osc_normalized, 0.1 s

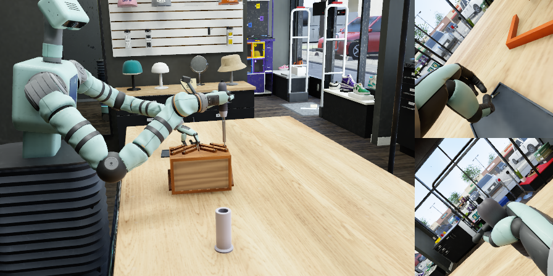R 651 -156 321, 53 84 5, 84 -53 -2, 0, tips 11 48 97, 18 24 96, 5 36 64. L 561 175 21, 11 -10 -99, -91 40 -14, 0, tips 15 -30 91, 16 -49 92, 5 -37 62. Base. Camera 354 -1507 543, 16 95 -27, 99 -17 -3

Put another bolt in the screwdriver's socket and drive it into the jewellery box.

[0.002, -0.002, -0.008, 0.000, 0.000, 0.000, 1.00, 0.000, 0.000, 0.000, 0.000, 0.000, 0.000, 0.000, 0.000, 0.000, 0.000, 0.000, 0.000, 0.000, 0.000, 0.000, 1.00, 0.000, 0.000, 0.000, 0.000, 0.000, 0.000, 0.000, 0.000, 0.000, 0.000, 0.000, 0.000]
